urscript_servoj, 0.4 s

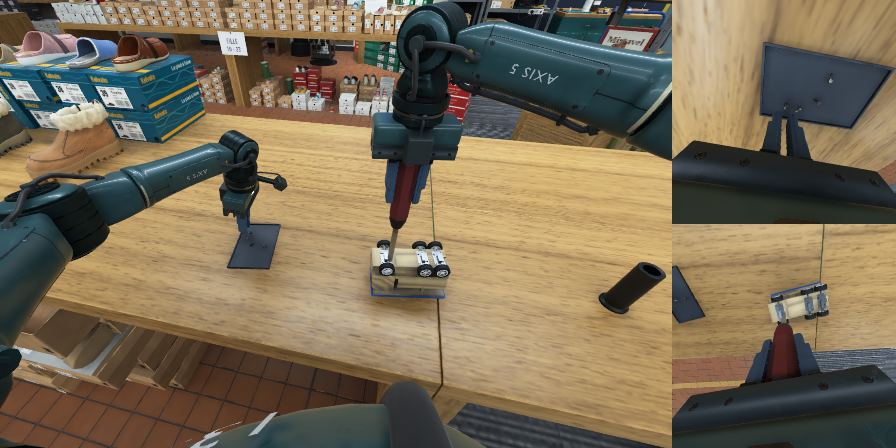R joints 101 11 -87 77 -81 98 57, 489 -5 241, 0 0 -100, 17 -98 0, 29. L joints 72 40 -77 62 -111 89 -60, 569 354 33, -2 17 -99, -99 -13 0, 9. Torso joints 332. Base. Head 13 42. Camera 111 18 506, 72 16 -67, 22 -98 0
servoj([1.7611, 0.1944, -1.5120, 1.3399, -1.4129, 1.7022, 0.9875]) # right
rq_move(187) # right
servoj([1.2541, 0.6942, -1.3525, 1.0895, -1.9379, 1.5540, -1.0514]) # left
rq_move(235) # left
set_torso([0.332])
set_base([0.000, 0.000, 0.0000])
set_head([0.2199, 0.7339])

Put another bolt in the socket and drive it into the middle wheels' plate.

servoj([1.8043, 0.1955, -1.4770, 1.3347, -1.3785, 1.7536, 0.9104]) # right
rq_move(254) # right
servoj([1.2463, 0.6513, -1.3943, 1.0561, -1.9922, 1.5491, -1.0454]) # left
rq_move(234) # left
set_base([0.000, 0.000, 0.0002])
set_head([0.2186, 0.7340])
